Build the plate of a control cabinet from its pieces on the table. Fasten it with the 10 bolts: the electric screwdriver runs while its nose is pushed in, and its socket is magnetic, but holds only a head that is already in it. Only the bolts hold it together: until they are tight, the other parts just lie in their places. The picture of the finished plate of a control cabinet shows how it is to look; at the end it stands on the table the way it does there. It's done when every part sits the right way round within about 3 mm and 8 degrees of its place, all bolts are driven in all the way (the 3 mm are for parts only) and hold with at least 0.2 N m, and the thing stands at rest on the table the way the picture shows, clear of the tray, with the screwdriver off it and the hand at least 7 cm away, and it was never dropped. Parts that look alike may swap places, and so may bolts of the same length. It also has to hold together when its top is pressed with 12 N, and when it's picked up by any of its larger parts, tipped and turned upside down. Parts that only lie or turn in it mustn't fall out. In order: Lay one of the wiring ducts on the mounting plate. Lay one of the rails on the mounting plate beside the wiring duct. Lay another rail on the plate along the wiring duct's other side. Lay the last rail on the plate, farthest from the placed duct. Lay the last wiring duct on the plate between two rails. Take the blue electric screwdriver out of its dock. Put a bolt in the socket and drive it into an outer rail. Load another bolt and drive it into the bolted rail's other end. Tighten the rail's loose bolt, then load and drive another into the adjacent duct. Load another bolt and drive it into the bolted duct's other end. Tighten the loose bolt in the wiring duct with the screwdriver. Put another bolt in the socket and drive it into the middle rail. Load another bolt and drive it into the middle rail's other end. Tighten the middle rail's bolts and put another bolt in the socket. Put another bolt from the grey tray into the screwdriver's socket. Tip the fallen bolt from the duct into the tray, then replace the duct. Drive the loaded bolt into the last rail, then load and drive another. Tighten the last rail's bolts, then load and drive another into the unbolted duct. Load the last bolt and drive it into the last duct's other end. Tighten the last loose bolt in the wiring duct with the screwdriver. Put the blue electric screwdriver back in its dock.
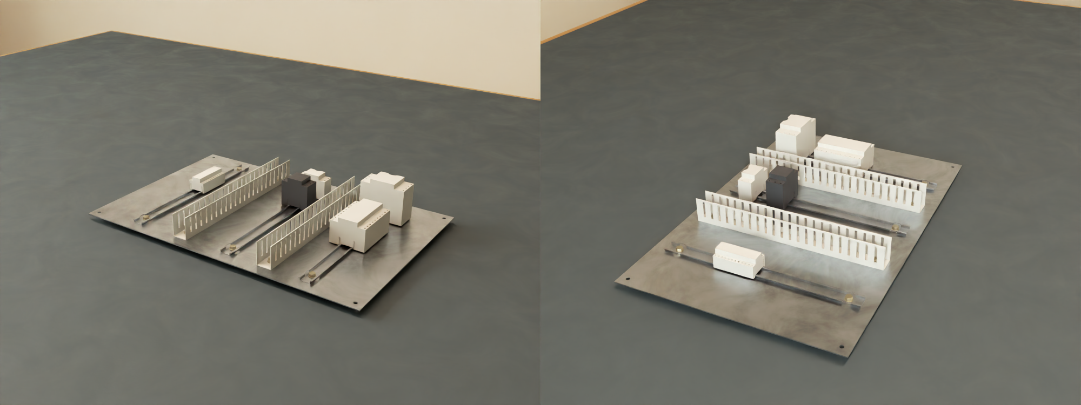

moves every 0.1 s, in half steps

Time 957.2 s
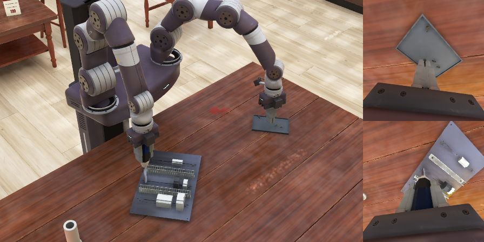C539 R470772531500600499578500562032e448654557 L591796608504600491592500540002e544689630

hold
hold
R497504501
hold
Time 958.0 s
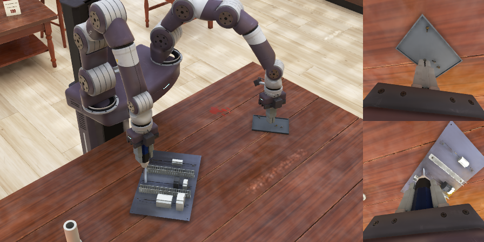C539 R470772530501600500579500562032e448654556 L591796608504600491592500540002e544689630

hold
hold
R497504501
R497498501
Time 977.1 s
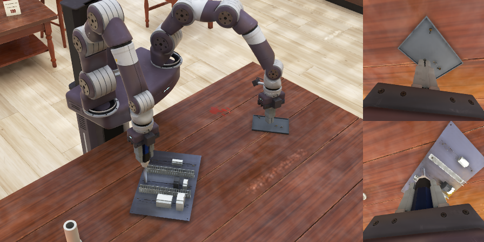C539 R471771530500600500579500562032e445656560 L589796608503600491589502546002e543688631

R499458502e483480518 L470488504498470512500
R498450504 L468488505498466512500
R502452508503500499500 L469490503498464512500
R508460514506498497500 L466492504499464513500
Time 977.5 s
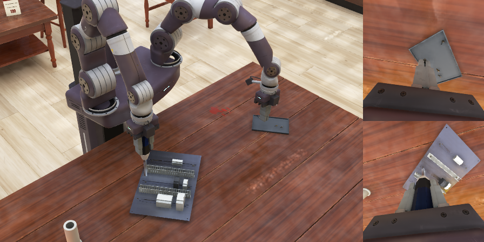C539 R471762531501600500579499562032e441652565 L583794609496599489575510566002e542685631

R518468521513496493500 L467490502499464513500
R525476530516496491500 L467490502499464515500
R531488540520496488500 L469488503499464515500
R538494548522496485500 L469488503501464514500
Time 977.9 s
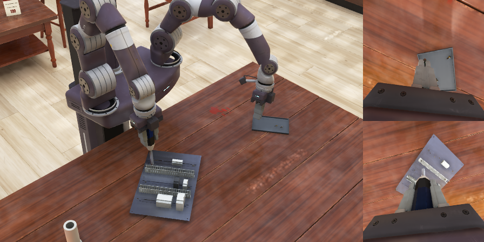C539 R475758536505599509577490563032e439651566 L577792609490599487556516581002e541682633

R540496552525496484500 L469490503501464514500
R540494552525496484500 L467490502501464514500
R542496553524496481500e517502486 L467490502501464514500
R543498555522496480500 L467490502503466515500e490496506
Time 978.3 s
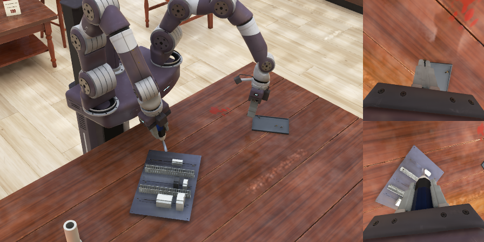C539 R484757546515595526573472562032e442652565 L571790610484598485531520593002e539680634

R541500554522498480500e517506489 L469488503502466517500
R542494553522498480500 L466488504502464517500e491494509
R544490554521500478500e519502490 L469486503503464515500
R546494557520502477500 L464492503505466516500
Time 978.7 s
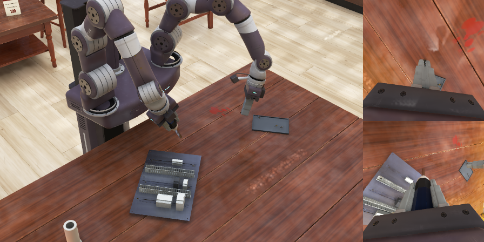C539 R493757558527587540567453558032e445654563 L564788610477596481503520598002e537678635

R548494558518504476500 L467488502505466516500
R547496560517504477500 L466492504505466516500
R550496559515506476500 L469488503505466516500
R552496558513508475500 L469488503505466516500
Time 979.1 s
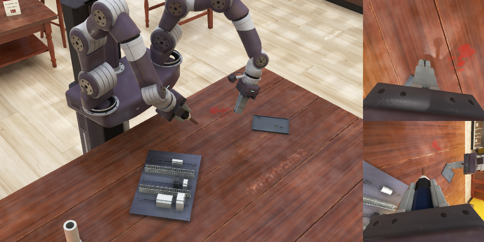C539 R505757572543575550558434548032e449656564 L557786611471593478473514595002e536676636

R554496559511510476500e522516510 L469488503505466516500
R552496558508510477500e527512513 L467488502505466516500e488496509
R547500556506510481500 L469490503505468516500
R542502548504510484500 L472488501505470516500
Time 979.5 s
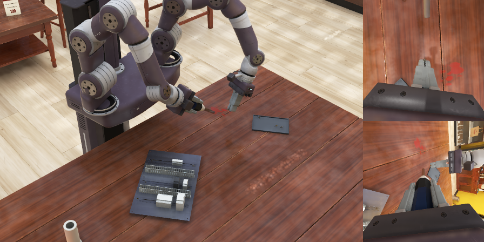C539 R517757584558564551550423540032e454659567 L550784612466590473449506586002e534674638

R533504539504506489500 L478488502504476514500
R525508530501504494500 L484492500504484509500
R515506518 L491496500
R508504511e517504502
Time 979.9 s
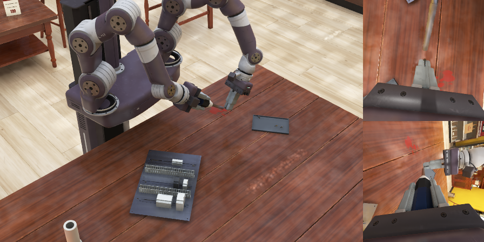C539 R523759590563561549548421537032e457662570 L547783612463588471438500578002e533673639

R502502505501500498500 L497498501500500500500
R499500502
hold
hold
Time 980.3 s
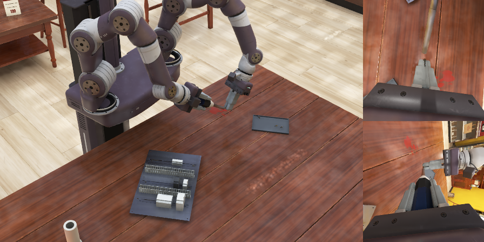C539 R524759591563560549547420537032e459662570 L547783612463588471438500578002e533673639

hold
hold
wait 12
R498498504
R501498507
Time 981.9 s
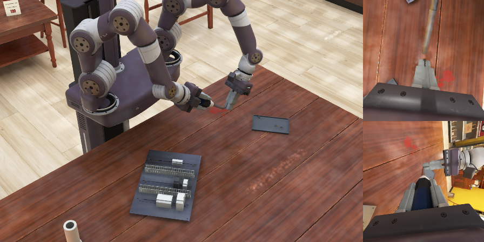C539 R524760591563560549547420537032e459662570 L547783612463588471438500578002e533673639

R501500510
R502502513
R503502511
R502502505
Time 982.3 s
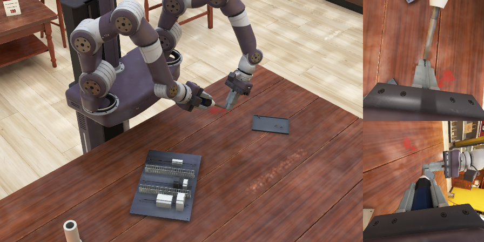C539 R525760593563560549547420537032e460663571 L547783612463588471438500578002e533673639

R499500502
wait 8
R500498500
R500500500
R501502503
